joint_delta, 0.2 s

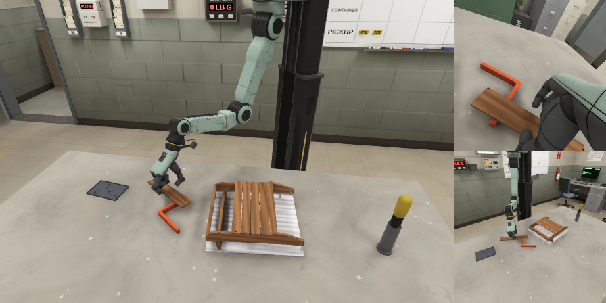R joints -22 20 84 10 -68 3, 637 299 36, -11 17 -98, 92 39 -3, 30, tips 22 22 129, 22 90 130, 8 53 83, -14 50 74. Torso joints 633. Base. Camera 716 1216 768, -29 -80 -53, -94 34 -1

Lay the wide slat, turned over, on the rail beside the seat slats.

R500507535497457508499t500500500i500499500m500499506r500498505 B500500500
